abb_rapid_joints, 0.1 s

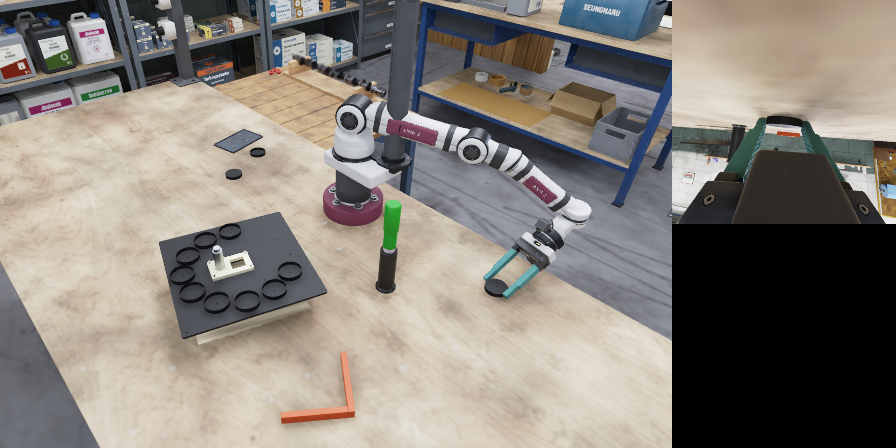R joints -114 89 33 -86 122 -85, -25 461 16, 83 -18 -53, 22 98 0, 51. Camera 798 796 810, -54 -58 -61, -74 67 1
MoveAbsJ [-114.2,88.7,33.0,-85.8,121.9,-85.5], vmax, fine, tool0;
g_MoveTo 51.5;

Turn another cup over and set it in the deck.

MoveAbsJ [-113.9,85.2,37.8,-83.9,119.5,-83.4], vmax, fine, tool0;
g_MoveTo 46.7;
